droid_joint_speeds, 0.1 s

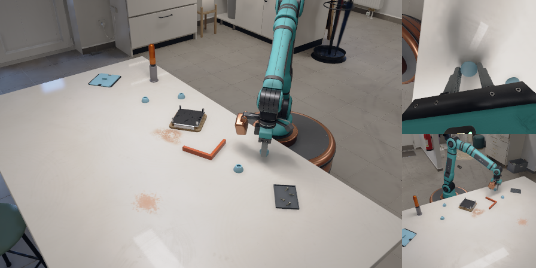R joints -59 7 110 0 63 88, 388 539 790, 0 0 -100, 50 87 0, 37. Base. Camera 948 1628 1691, -22 -79 -57, -96 27 0

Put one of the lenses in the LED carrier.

[0.11, -0.10, -0.06, 0.00, 0.17, -0.11, 0.72, 0.000, 0.000, 0.00]
